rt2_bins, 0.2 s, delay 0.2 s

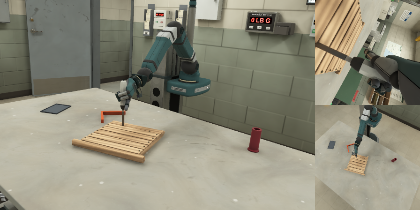R 119 -757 154, -49 -79 -37, 83 -55 6, 0, tips 65 96 79, 22 33 71, 5 34 60. Base. Camera 977 -1580 501, -57 77 -29, 79 60 6

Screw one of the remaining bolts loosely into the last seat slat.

0 128 128 128 128 128 128 255 128 128 128 128 128 128 128 128 128 128 128 128
